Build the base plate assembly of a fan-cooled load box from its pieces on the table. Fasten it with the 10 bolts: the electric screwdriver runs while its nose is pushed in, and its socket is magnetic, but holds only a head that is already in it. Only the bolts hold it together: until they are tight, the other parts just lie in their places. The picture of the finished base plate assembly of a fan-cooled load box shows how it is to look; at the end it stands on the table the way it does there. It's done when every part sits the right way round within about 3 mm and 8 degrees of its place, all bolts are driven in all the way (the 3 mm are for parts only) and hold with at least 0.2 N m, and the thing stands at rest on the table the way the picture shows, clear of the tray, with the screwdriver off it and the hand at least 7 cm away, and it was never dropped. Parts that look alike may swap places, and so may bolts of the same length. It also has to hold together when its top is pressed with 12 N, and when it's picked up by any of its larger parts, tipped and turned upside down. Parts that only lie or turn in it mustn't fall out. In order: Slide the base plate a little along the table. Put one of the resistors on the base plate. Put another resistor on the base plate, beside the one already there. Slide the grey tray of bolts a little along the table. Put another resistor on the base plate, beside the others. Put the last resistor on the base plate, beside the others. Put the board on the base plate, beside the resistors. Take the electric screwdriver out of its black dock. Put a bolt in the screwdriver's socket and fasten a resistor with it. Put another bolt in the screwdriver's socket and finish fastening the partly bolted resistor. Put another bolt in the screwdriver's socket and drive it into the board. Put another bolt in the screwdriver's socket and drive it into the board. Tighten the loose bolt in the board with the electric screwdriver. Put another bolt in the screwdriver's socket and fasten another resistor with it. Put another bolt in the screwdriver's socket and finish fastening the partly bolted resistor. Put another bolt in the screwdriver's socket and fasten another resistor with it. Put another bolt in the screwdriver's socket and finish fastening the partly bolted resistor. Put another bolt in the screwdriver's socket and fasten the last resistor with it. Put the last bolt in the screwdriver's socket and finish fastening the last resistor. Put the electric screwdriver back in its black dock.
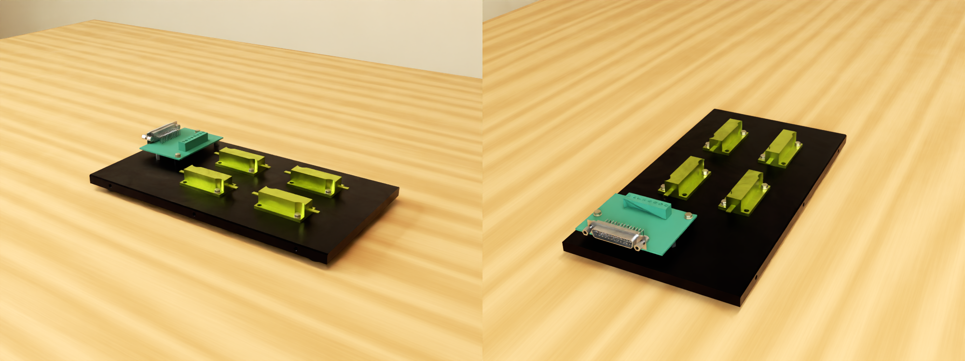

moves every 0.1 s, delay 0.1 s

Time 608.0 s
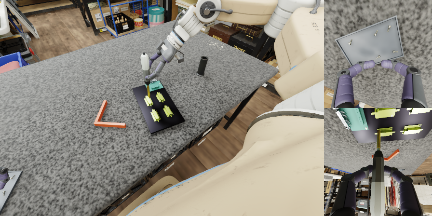C552 R486588362434573482524499403020t500482645i500519645e578529342 L375622263498600500524500597012t500515630i500486631e376526216 E463552

hold
R501503498
R501503498
hold
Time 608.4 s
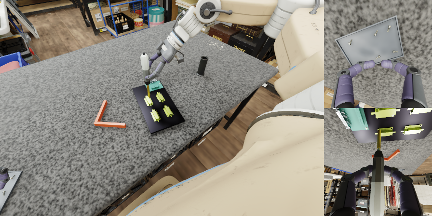C552 R486588362434573482525499403020t500482645i500518645e578529342 L375622263498600500524500597012t500515630i500486631e376526216 E463552

R502504498
hold
hold
R501503499
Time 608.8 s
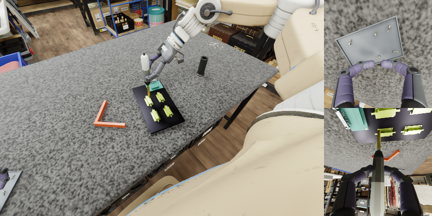C552 R486588362434573482525499403020t500482645i500518645e579530342 L375622263498600500524500597012t500515630i500486631e376526216 E463552

hold
R501504498500500498500
Ri500455469
R501503498500500498500
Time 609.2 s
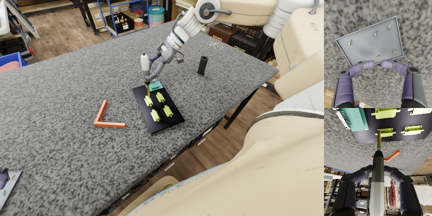C552 R486588362434573482525499403020t500482645i500518645e578530342 L375622263498600500524500597012t500515630i500486631e376526216 E463552

R501504498500500498500
R501504498500501498500
R501503498500501498500
R502503498500500498500
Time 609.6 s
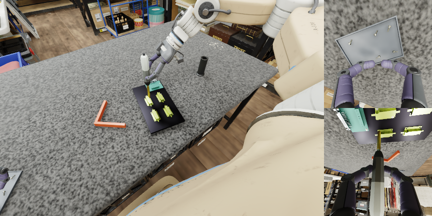C552 R486589362435574483524499403020t500482645i500518645e578529343 L375622263498600500524500597012t500515630i500486631e376526216 E463552

R501504498501500498500
R501504498501500498500
R501503498500500498500
R502503499500500497500
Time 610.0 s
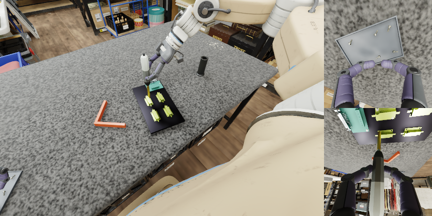C552 R486589362436575484524500403020t500482645i500518645e577529343 L375622263498600500524500597012t500515630i500486631e376526216 E463552

hold
R501504498500500498500
R501504498
hold
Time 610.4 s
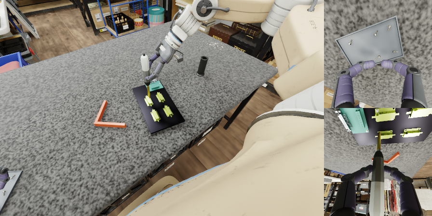C552 R486589362438577484525499403020t500482645i500518645e576528343 L375622263498600500524500597012t500515630i500486631e376526216 E463552

hold
hold
Ri500455470
hold
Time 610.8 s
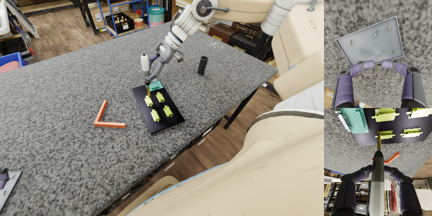C552 R486589362438577484525499403020t500482645i500518645e576528343 L375622263498600500524500597012t500515630i500486631e376526216 E463552

R502504499
R502504499499500500500
hold
R501504498500501500500
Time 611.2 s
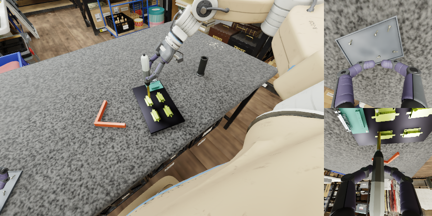C552 R486589362438576483525499403020t500482645i500518645e576528343 L375622263498600500524500597012t500515630i500486631e376526216 E463552

R501504498500501500500
hold
hold
hold
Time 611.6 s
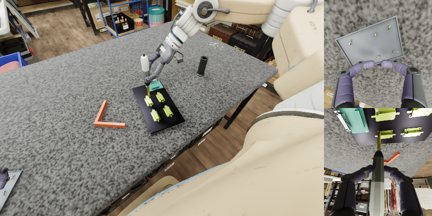C552 R486589362437576484524499403020t500482645i500518645e577529343 L375622263498600500524500597012t500515630i500486631e376526216 E463552

Rt500533482
Ri500457472
Rt500534481
hold
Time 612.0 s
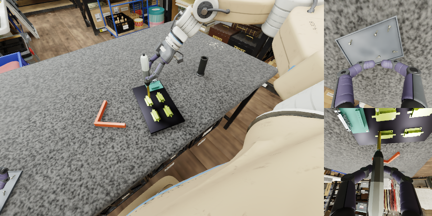C552 R486589362437576484524500403020t500481646i500518645e577529343 L375622263498600500524500597012t500515630i500486631e376526216 E463552

hold
hold
Re488553505
hold
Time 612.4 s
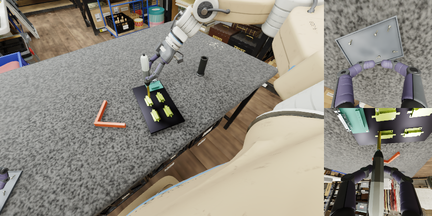C552 R486589362437576484524500403020t500482646i500518645e577529343 L375622263498600500524500597012t500515630i500486631e376526216 E463552

hold
R505502499 L501500499
R501501498 L500504498500499500500
R499498498 L500507499
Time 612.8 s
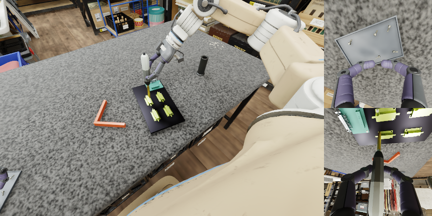C552 R486588362437576484524499403020t500482646i500518645e575541344 L375622263498600500524500597012t500515630i500486631e376525216 E463552

R499495499 L500508499500499500500
R500491499 L501508499501499500500
R500487498 L501506499
R499484498e497489501 L501502499500499500500
